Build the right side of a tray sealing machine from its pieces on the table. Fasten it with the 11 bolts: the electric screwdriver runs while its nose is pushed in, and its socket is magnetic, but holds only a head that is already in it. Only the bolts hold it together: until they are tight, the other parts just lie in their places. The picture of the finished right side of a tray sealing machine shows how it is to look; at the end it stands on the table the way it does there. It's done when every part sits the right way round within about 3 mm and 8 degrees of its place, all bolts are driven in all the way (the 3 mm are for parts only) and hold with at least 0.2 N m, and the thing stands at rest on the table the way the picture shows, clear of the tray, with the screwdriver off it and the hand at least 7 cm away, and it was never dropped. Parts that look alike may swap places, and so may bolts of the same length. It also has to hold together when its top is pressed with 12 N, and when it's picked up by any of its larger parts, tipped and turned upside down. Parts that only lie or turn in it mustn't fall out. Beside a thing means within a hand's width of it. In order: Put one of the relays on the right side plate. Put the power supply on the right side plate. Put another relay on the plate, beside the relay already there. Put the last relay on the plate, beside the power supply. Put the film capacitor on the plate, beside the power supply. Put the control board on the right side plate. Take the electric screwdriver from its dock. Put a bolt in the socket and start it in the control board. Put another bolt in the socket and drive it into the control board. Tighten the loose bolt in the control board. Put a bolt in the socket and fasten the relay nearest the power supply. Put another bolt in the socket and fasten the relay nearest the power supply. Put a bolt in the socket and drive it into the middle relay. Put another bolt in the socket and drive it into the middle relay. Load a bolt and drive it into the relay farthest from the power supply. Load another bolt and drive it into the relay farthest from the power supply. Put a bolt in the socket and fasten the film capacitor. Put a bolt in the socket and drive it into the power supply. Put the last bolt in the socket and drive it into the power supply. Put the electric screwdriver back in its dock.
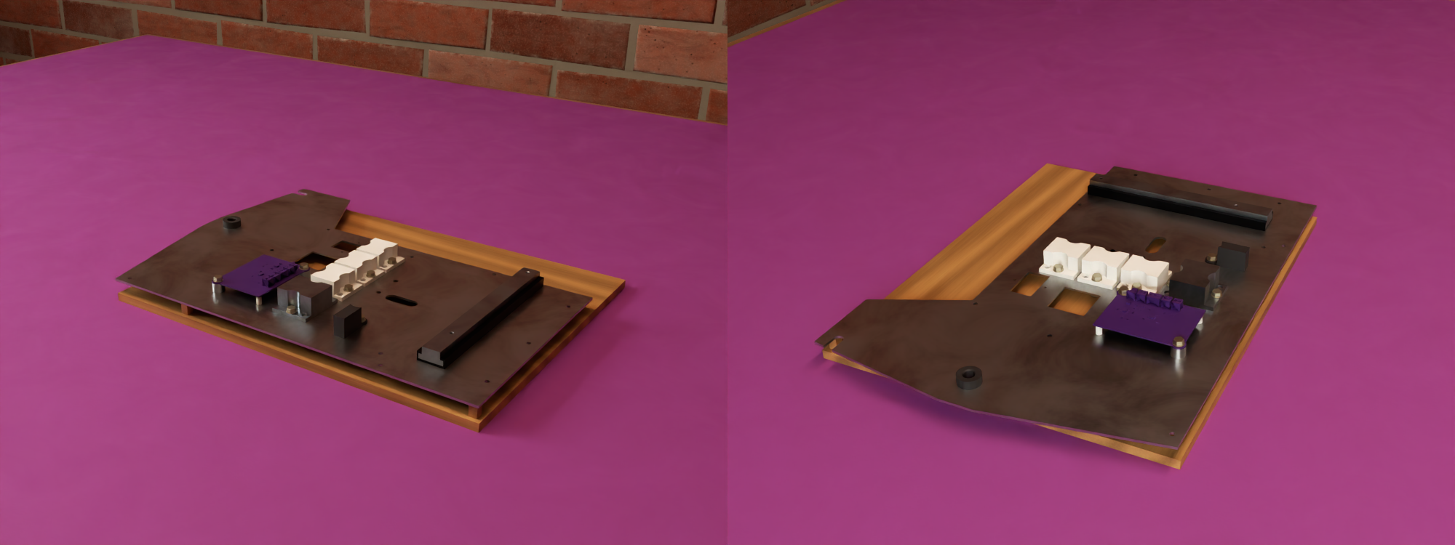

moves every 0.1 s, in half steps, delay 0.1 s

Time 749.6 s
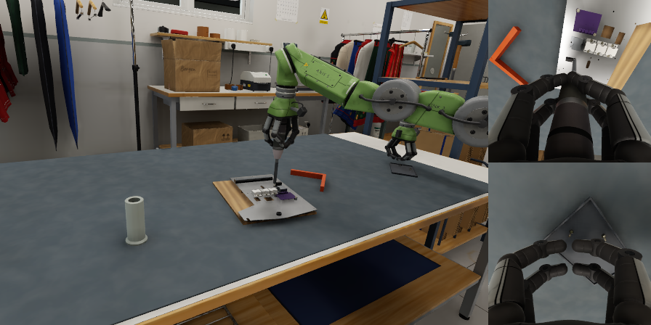C518 R669592570495600498548501412006t518489631i518511631m482511631r482489631e701539500 L526559486500600510415505448000t522503641i518491643m482492643r482518646e587516435

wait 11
L502498498
L500496498
L502494498
hold
L504496498
L504496498
hold
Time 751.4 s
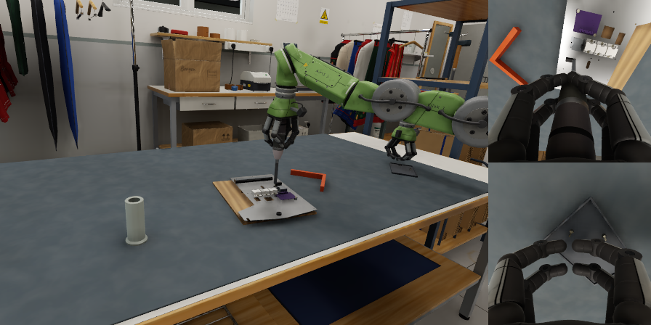C518 R669592570495600498548501412006t518489631i518511631m482511631r482489631e701539500 L526560486501600510415506448000t522503641i518491643m482492643r482518646e587516435

L504496500
hold
L502496500
L502494500
hold
